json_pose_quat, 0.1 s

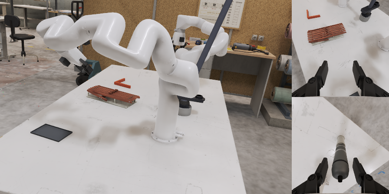R 127 -742 223, 1 0 -100, -82 -57 -1, 60. L 480 286 260, -38 -60 -71, -85 53 0, 60. Camera -16 1429 593, 15 -93 -35, -97 -20 10
{"right": {"position": [0.127, -0.742, 0.223], "rotation": [0.004, -0.886, 0.463, -0.003], "gripper": 0.060}, "left": {"position": [0.480, 0.286, 0.260], "rotation": [0.337, 0.447, -0.808, 0.184], "gripper": 0.060}}

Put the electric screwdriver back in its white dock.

{"right": {"position": [0.127, -0.742, 0.249]}, "left": {"position": [0.480, 0.287, 0.261]}}
